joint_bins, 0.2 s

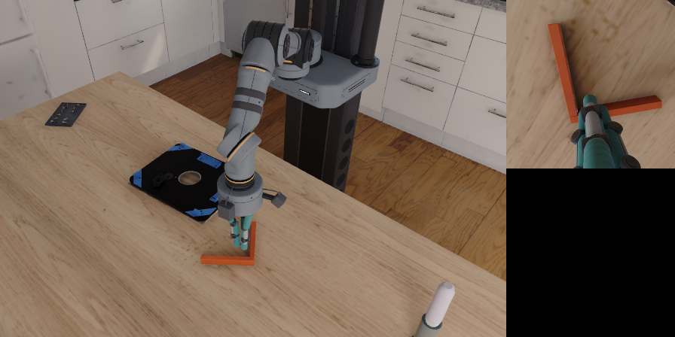R joints -29 3 58 76 -14 54 27, 607 274 810, 0 0 -100, -27 -96 0, 7. Torso joints 739. Base. Camera 1119 794 1651, -56 -53 -64, -68 73 0

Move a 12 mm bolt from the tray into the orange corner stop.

128 128 130 129 129 125 129 9 128 128 128 128
